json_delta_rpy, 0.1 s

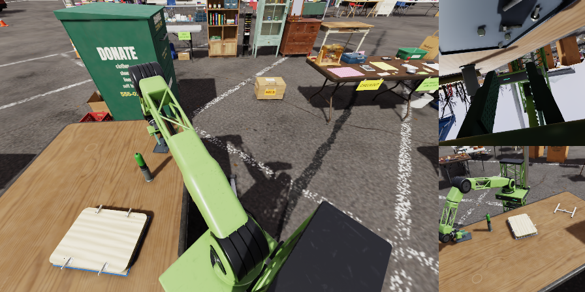R 795 -137 49, -86 20 -47, -22 -97 0, 36. Base. Camera -1 137 790, 51 -49 -71, -70 -72 0

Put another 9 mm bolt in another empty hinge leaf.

{"base": {"forward": -0.3, "left": 0.8, "turn_left": 0.0}}
